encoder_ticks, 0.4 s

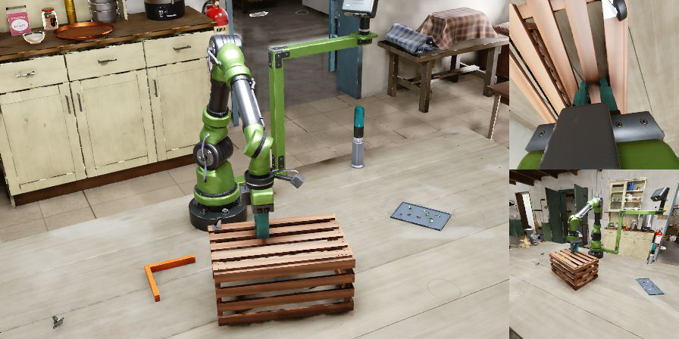R joints -37 10 -43 116 -10 66 80, 346 -20 157, 2 -1 -100, -95 31 -2, 23. Camera 1514 -548 981, -81 36 -46, 42 90 -4
1632,2158,1558,3365,1932,2794,2956,23

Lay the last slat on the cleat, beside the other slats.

1634,2161,1559,3368,1938,2787,2955,38
